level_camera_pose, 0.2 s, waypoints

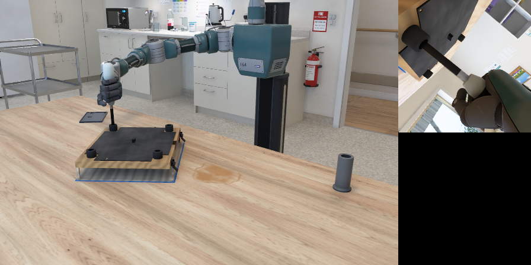R -333 287 1185, -47 10 -87, 88 14 -46, 0, tips 35 64 103, 20 38 67, 5 37 67, -9 33 63, -22 32 59. Base. Camera 472, 0 32 95, 100 1 0
R417572546453510413588514454000t500500500i500500500m500500500r500500500l500500500 B500500500

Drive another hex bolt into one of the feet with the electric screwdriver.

R416572546452510413588514454000t499501500i501508491m500508494r499509493l500508488
